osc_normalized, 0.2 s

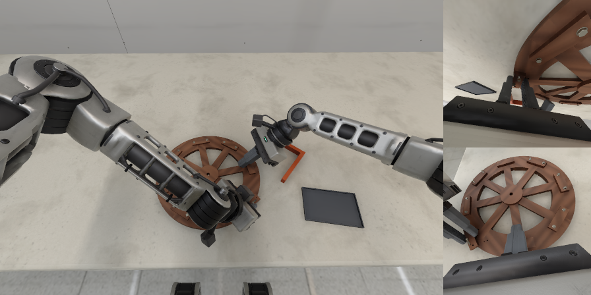R 435 -63 39, -16 65 -74, 97 23 0, 0. L 316 -72 27, 35 -46 -82, 79 61 0, 19. Base. Head 0 53. Camera 114 0 541, 60 0 -80, 0 -100 0

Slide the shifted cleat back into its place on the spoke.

[0.000, 0.000, 0.000, 0.000, 0.000, 0.000, 0.99, 0.000, 0.000, 0.000, 0.000, 0.000, 0.000, 0.39, 0.000, 0.000, 0.000, 0.000, 0.000]
